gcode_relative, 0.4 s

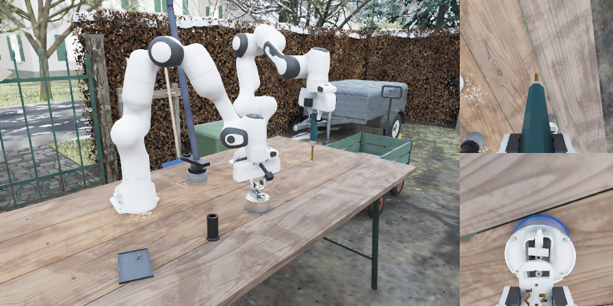R 415 -14 867, 2 8 -100, -32 -94 -8, 28. L 461 305 1108, 0 -1 -100, 95 -31 0, 28. Camera 1232 -954 1387, -69 66 -30, 69 72 0

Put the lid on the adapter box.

T1 G91 G1 X2.2 Y-1.2 Z-10.8 A0.2 B-0.4 C0.2 S0.0
T2 G91 G1 X0.0 Y0.0 Z0.0 A0.0 B0.0 C0.0 S0.2
